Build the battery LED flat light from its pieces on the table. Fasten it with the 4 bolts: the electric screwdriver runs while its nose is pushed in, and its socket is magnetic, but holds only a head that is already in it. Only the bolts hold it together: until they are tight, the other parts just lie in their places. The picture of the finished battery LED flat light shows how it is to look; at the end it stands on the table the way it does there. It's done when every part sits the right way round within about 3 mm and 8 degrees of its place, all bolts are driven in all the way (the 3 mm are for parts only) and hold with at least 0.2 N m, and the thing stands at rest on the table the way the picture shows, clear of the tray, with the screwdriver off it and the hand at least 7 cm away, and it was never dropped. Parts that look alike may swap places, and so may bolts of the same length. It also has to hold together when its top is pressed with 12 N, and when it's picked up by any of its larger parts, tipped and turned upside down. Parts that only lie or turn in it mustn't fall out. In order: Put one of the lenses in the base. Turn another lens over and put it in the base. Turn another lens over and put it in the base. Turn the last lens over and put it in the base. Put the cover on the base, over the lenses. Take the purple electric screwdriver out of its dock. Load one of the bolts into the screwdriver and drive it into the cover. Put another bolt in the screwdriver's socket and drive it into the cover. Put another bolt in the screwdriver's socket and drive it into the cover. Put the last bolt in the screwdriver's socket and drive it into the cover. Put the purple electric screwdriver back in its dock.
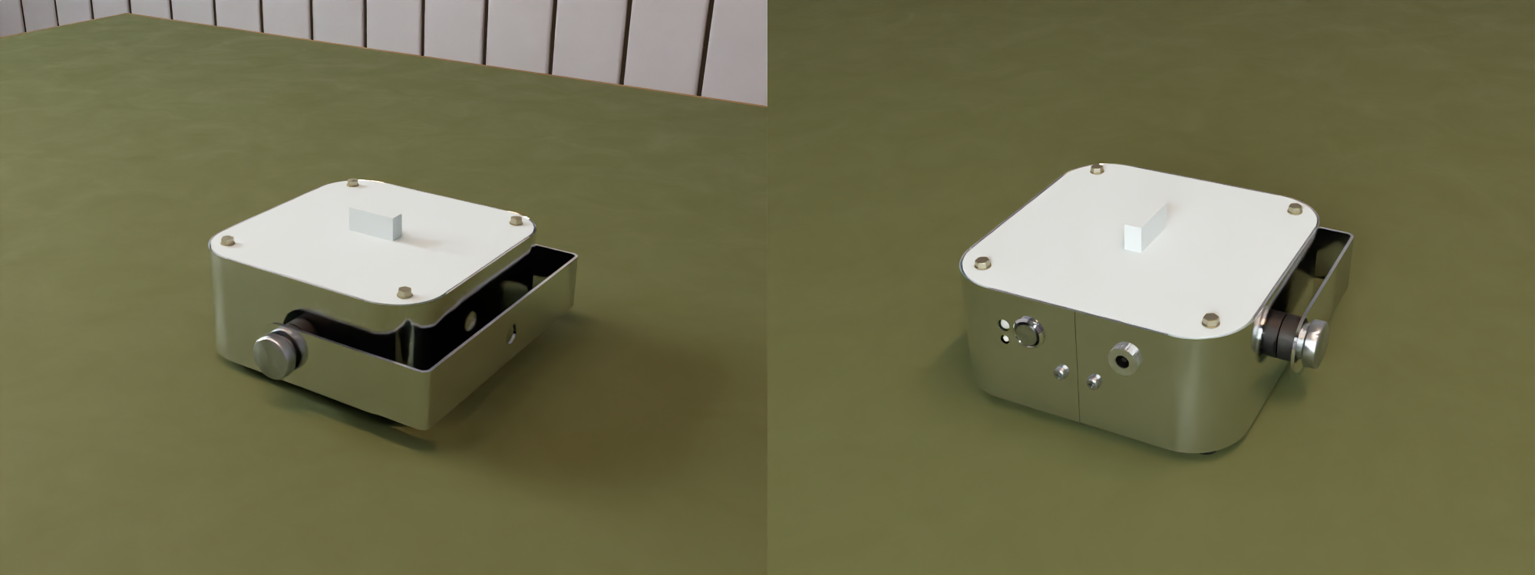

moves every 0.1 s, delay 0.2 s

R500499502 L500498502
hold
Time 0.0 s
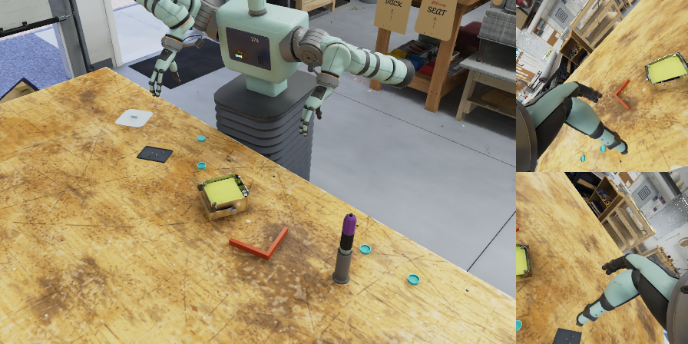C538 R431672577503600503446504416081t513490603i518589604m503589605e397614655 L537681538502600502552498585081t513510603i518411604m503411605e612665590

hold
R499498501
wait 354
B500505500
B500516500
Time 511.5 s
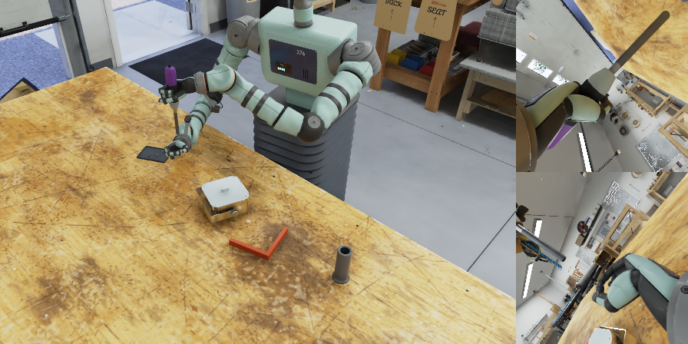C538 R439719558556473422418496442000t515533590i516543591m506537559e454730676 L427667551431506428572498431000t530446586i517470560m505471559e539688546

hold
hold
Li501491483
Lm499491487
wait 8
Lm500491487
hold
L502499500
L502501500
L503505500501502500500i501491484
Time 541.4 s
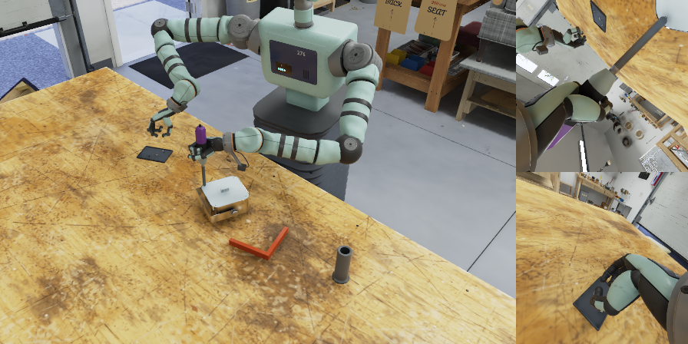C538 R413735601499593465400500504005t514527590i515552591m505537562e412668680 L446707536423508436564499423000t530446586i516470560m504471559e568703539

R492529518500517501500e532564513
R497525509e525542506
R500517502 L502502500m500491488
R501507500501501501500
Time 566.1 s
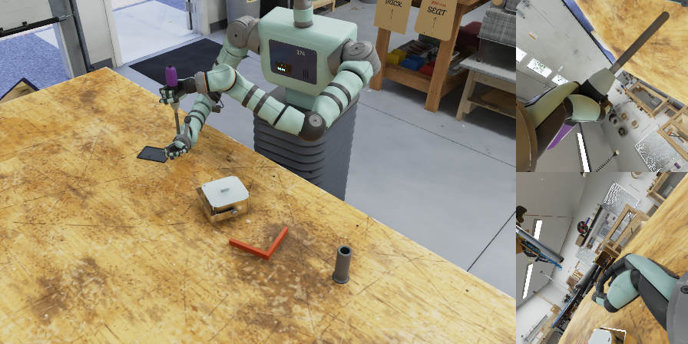C538 R439720557556473422418496443000t515533590i516543591m505537559e452729676 L428667550431508428572498431000t530446586i516470560m505471559e539686544

L504506496502502502500
L505512494504504504500
L506516492505506505500
L507519492505507505500
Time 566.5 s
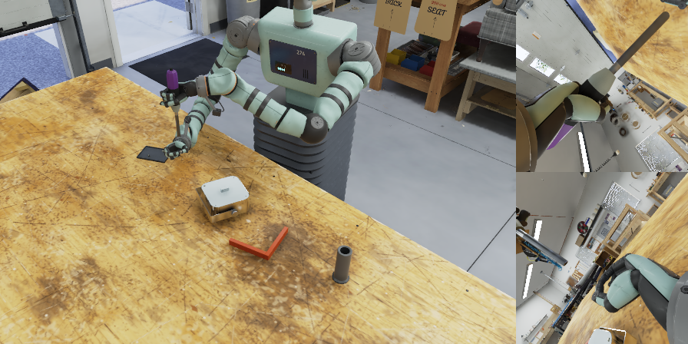C538 R439720557556473422418496442000t515533590i516543591m505537559e452729676 L428670549429508430571502429000t530446586i516470560m505471559e541688544

L506518493504506504500
L503513496503504502500
L502507499
L501504501m499491489
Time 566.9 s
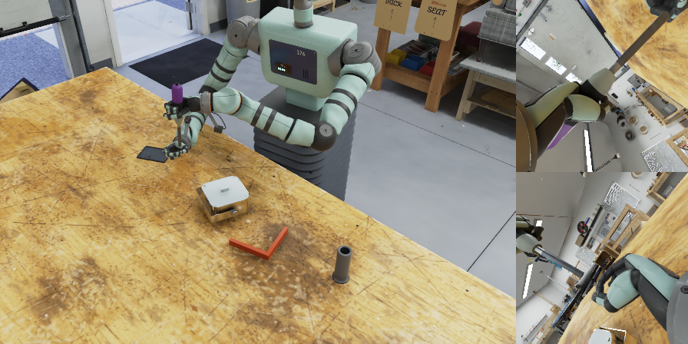C538 R439720557556473422418496442000t515533590i516543591m505537559e452729676 L430678546423507436564511424000t530446586i516470560m505472559e548693542

L501501502500500500500
hold
hold
Li502491483
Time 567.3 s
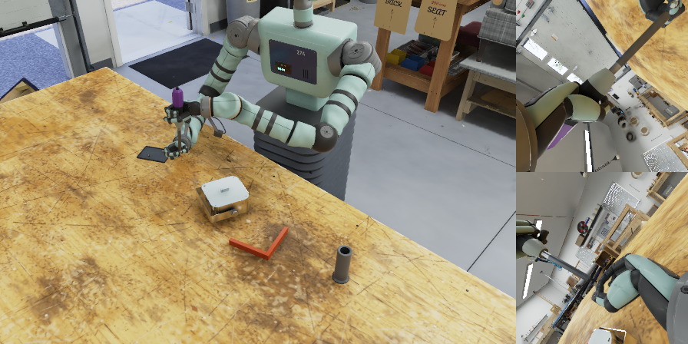C538 R439720557556473422418496443000t515533590i516543591m505537559e452729676 L430680546423507437563512423000t530446586i516470560m504471559e549694542

hold
hold
Lm500491488
hold
hold
Lm501491489
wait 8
Lm499491488
hold
hold
hold
Li501491484
hold
hold
L502499501m500491489
L502502502
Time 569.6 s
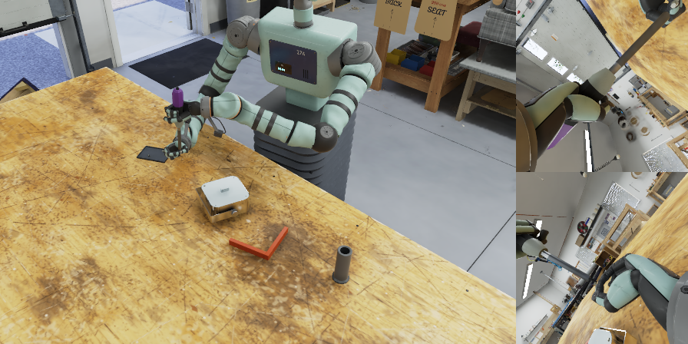C538 R439720557556473422418496443000t515533590i516543591m505537559e452729676 L430680546423507437563512423000t530446586i516470560m504472559e549694542

L502505503500499500500
L502503502
L502500501
Lm501491489
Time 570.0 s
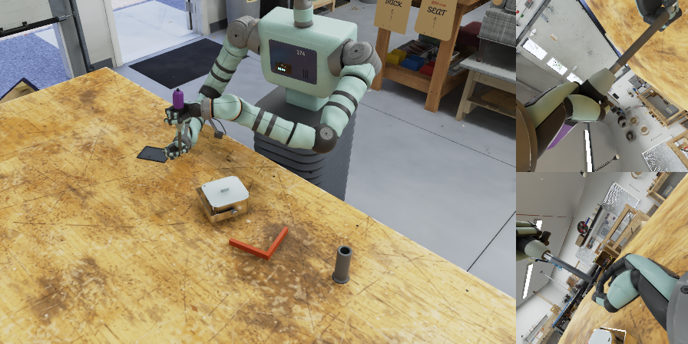C538 R439720557556473422418496442000t515533590i516543591m505537559e452729676 L430682547423507437564512424000t530446586i516470560m504471559e549696543

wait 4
L503498500
hold
hold
L502497501m500491488
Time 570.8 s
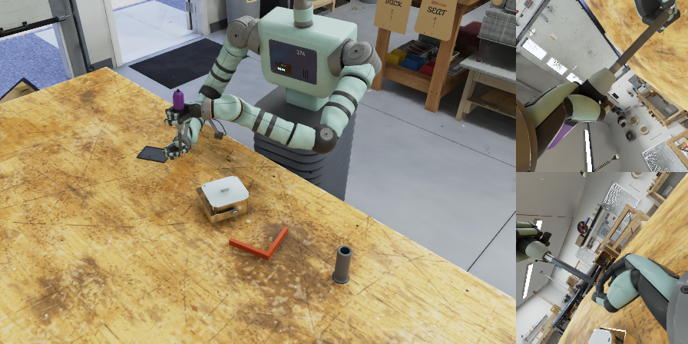C538 R439720557556473422418496442000t515533590i516543591m505537559e452729676 L430683547423507436564511424000t530446586i516470560m505471559e549697544

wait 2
Lm499491489
hold
L501499501
L501500501
L502500501
L502500501
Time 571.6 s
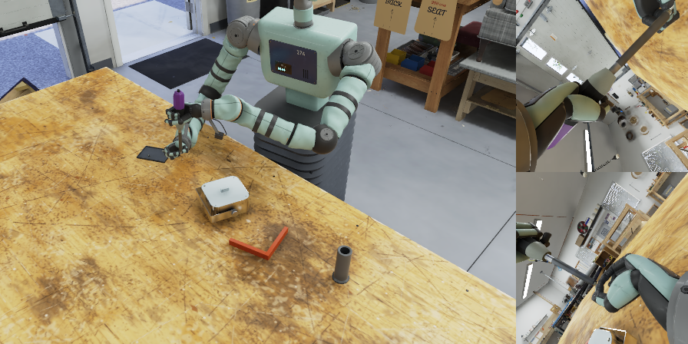C538 R439720557556473422418496443000t515533590i516543591m505537559e452729676 L430683547423507436564511424000t530446586i516470560m504471559e549697544

hold
L502499500
Li502491483m501491488
hold
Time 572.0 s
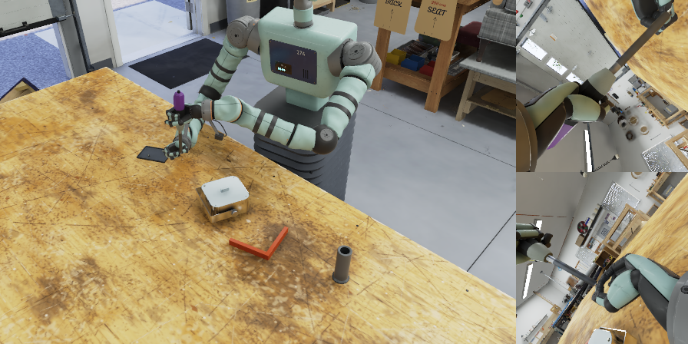C538 R439720557556473422418496442000t515533590i516543591m505537559e452729676 L430683547423507436564511424000t530446586i516470560m504471559e549697544

L501495500
L501493500
L502491500
L503491501
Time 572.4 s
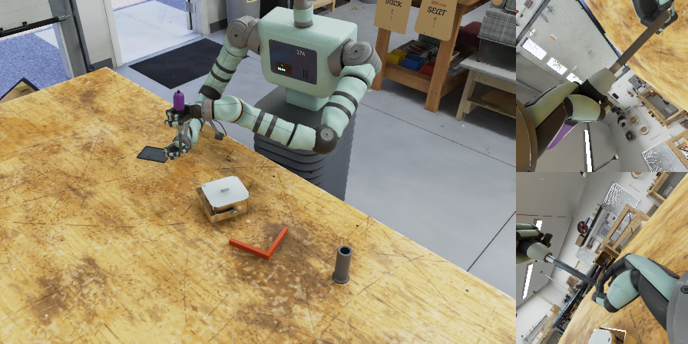C538 R439720557556473422418496443000t515533590i516543591m505537559e452729676 L430683547423507437564512424000t530446586i517470560m505472559e549697544

hold
hold
hold
Lm499491489
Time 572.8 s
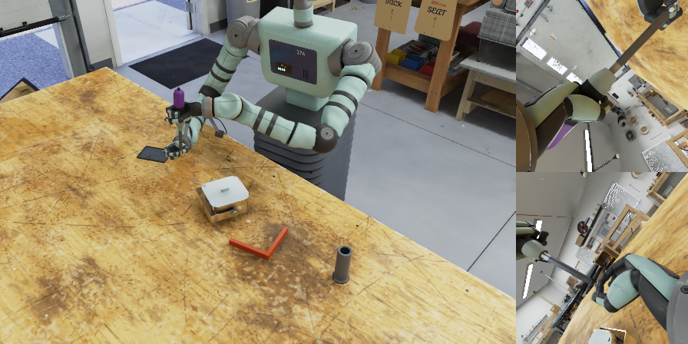C538 R439720557556473422418496443000t515533590i516543591m505537559e452729676 L431681547423507436564511424000t530446586i517470560m504472559e549696543

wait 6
Lm500491489
hold
hold
hold
hold
Lm501491489
hold
hold
hold
Li501491484
hold
hold
Lm499491488
hold
hold
hold
L502500501501498500500
L503503501501495500500
L503503500500495499500
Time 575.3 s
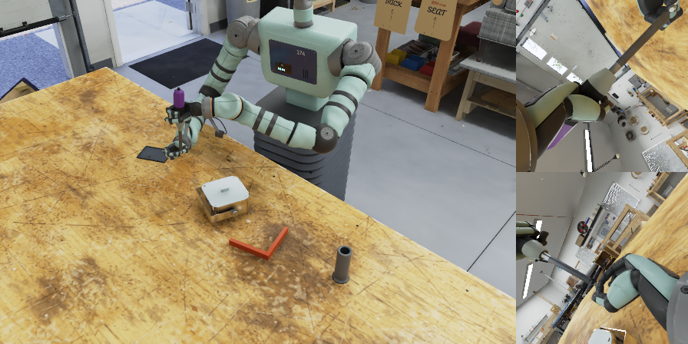C538 R439720557556473422418496443000t515533590i516543591m505537559e452729676 L431681547423507436564511424000t530446586i516470560m504472559e549696543

hold
hold
Lm501491489
hold
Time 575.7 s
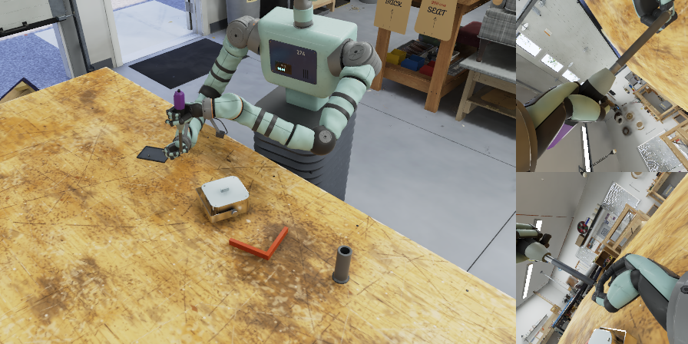C538 R439720557556473422418496442000t515533590i516543591m505537559e452729676 L431683546427507432568511427000t530446586i516470560m504472559e548700546

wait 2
L501498501
L501499501
L501500501
Lm500491489
L502499501
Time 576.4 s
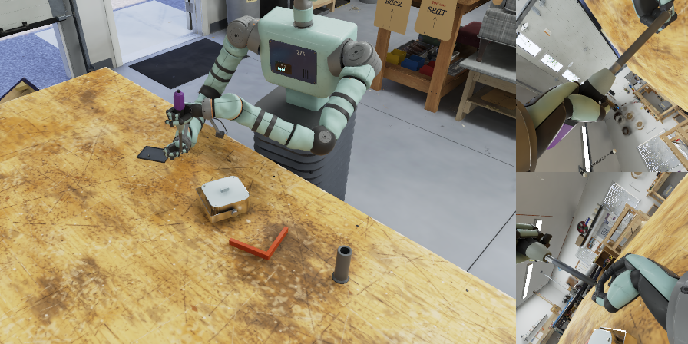C538 R439720557556473422418496443000t515533590i516543591m505537559e452729676 L431683546427507432568511428000t530446586i516470560m505471559e548700546

L502499501
hold
hold
L502496500m499491489
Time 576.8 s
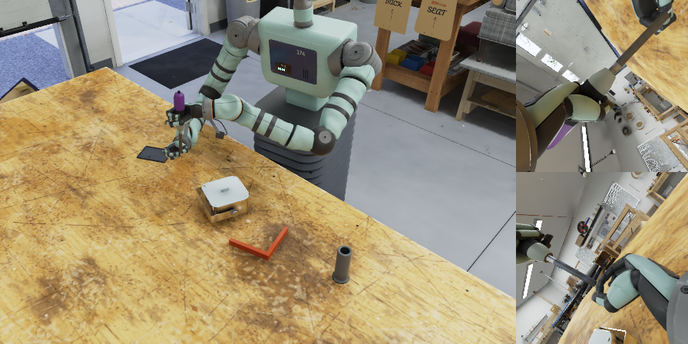C538 R439720557556473422418496442000t515533590i516543591m505537559e452729676 L431684547427507432568511428000t530446586i516470560m505471559e548700547

L503494499500500500500
L503492499
Ri500499500 L502492500
L502494500i502491483
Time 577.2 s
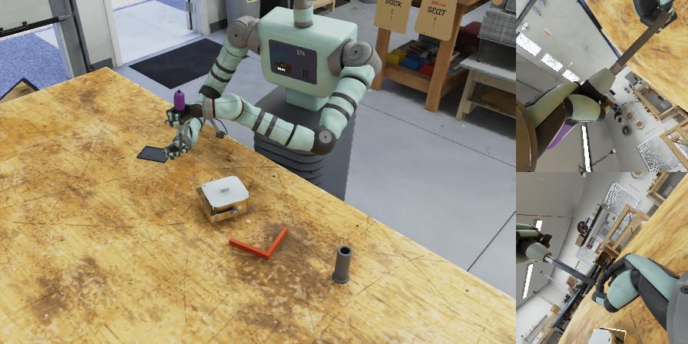C538 R439720557556473422418496442000t515534590i516543591m505537559e452729676 L431683546427507432568511428000t530446586i516470560m504471559e548700546

hold
Ri500499499
Lm501491489
hold
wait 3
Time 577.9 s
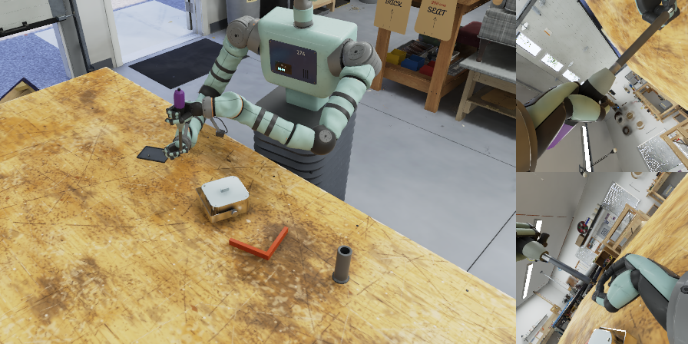C538 R439720557556473422418496442000t515534590i516543591m505537559e452729676 L431682546427507432568511428000t530446586i517470560m505471559e548699546

hold
hold
hold
hold
hold
Lm499491488
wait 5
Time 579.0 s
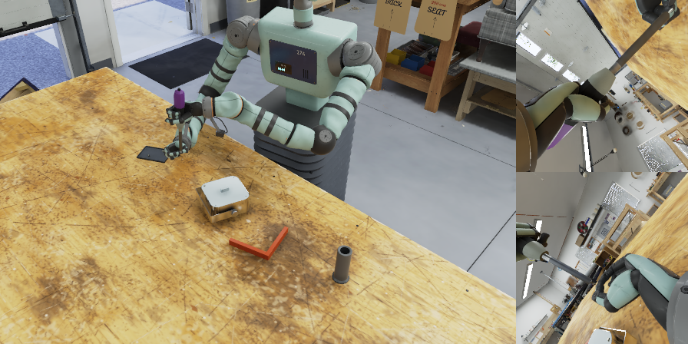C538 R439720557556473422418496443000t515534590i516543591m505537559e452729676 L431682546427507432568511428000t530446586i517470560m504472559e548699546

hold
Lm500491489
hold
hold
hold
hold
Lm501491489
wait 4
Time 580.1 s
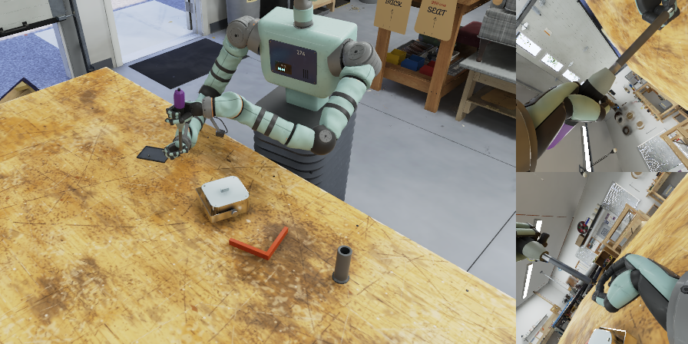C538 R439720557556473422418496443000t515534590i516543591m505537559e452729676 L431682546427507432568511428000t530446586i517470560m505472559e548699546

Li501491484
hold
Lm500491489
hold
hold
hold
Lm499491489
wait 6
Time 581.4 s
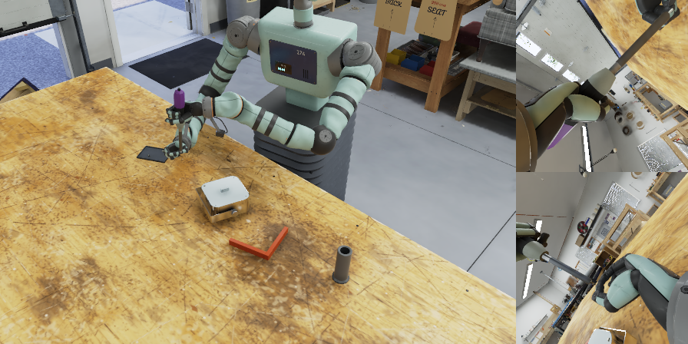C538 R439720557556473422418496443000t515534590i516543591m505537559e452729676 L431682546427507432568511428000t530446586i516470560m504471559e548699546

hold
Lm501491488
hold
hold
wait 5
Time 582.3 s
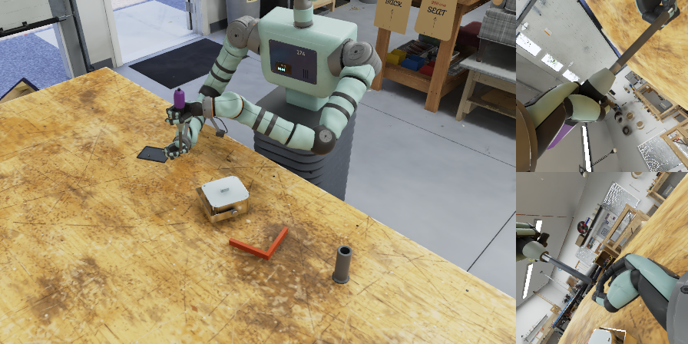C538 R439720557556473422418496443000t515534590i516543591m505537559e452729676 L431682546427507432568511428000t530446586i516470560m505472559e548699546

hold
Lm500491489
hold
hold
Li502491483
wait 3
Rt500499500i500501500 L503494500m499491489
Rt499496500i499505500m500500502 L506491499
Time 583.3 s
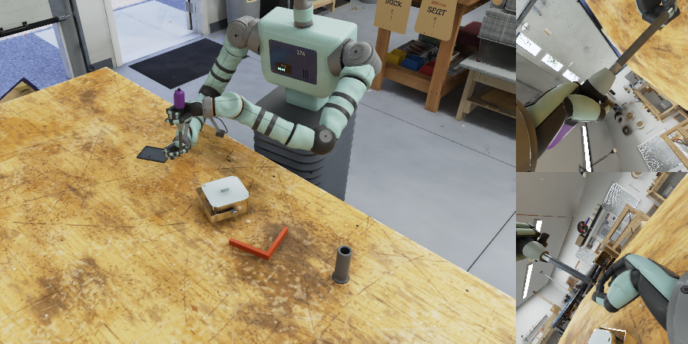C538 R439720557556473422418496443000t515534590i516543591m505537559e452729676 L431682546427507432568511428000t530446586i517470560m505472559e548699546

Rt500494501i499508501 L519497493500500499500
R502498501i499508501 L533507486498499498500
R500500504m500500502 L541511481498499498500
R496503508t500498500i500502500 L544510478498499498500
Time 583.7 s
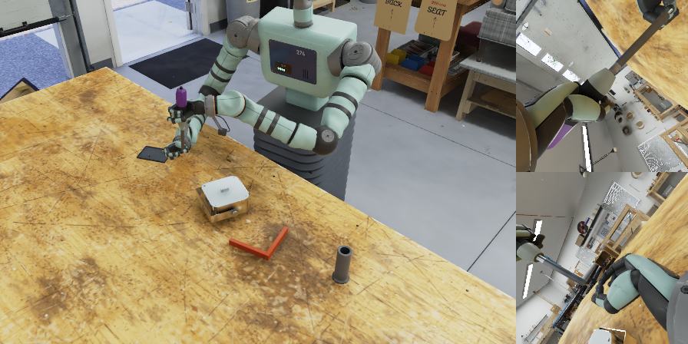C538 R439720557556472422418496442000t515530590i516547591m505537561e452729676 L435680544427507432568511428000t530446586i517470560m504471559e551698543

R492503512503498504500 L543510479498499497500m500491489
R489502515506496509500 L541511481498499497500
R489500516509493514500 L540512482498499497500e542499494
R490496514511491517500 L540512482498499497500m501491489
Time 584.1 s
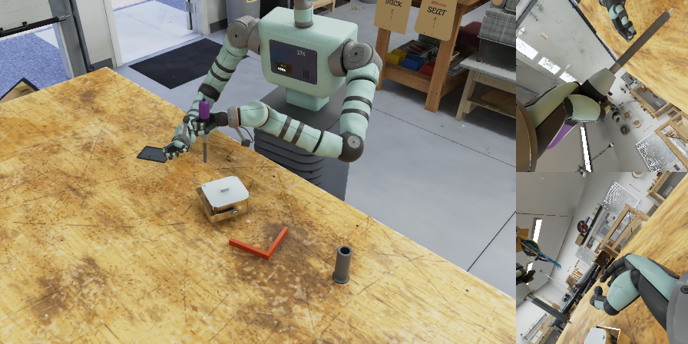C538 R437721560558476422419495441004t515527590i515552592m505537563e450727679 L453686535428507431569506428000t530446586i517470560m504471559e570699537

R492495512513491519500 L540512481498499498500
R493495511513491520500 L539512481498499498500
R493495511513491520500 L532514485498499498500
R492495510513491519500e469448498 L523515490499499498500
